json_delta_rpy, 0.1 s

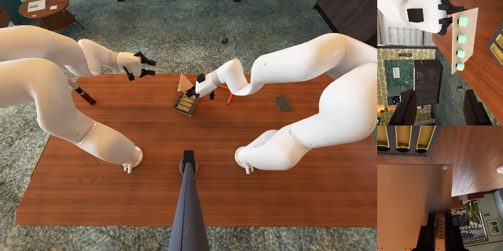R 378 -8 187, -4 78 -62, -98 7 16, 9. L 465 199 278, 1 -96 -27, -10 26 -96, 52. Camera -100 0 786, 42 0 -91, 0 -100 0

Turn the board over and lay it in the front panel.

{"right": {"position": {"x": 0.4, "y": 6.1, "z": -4.6}, "rotation": {"roll": -6.6, "pitch": 1.1, "yaw": -0.9}, "grip": 0.00}, "left": {"position": {"x": 4.1, "y": 22.0, "z": 1.4}, "rotation": {"roll": 3.9, "pitch": 1.2, "yaw": 0.6}, "grip": 0.57}}
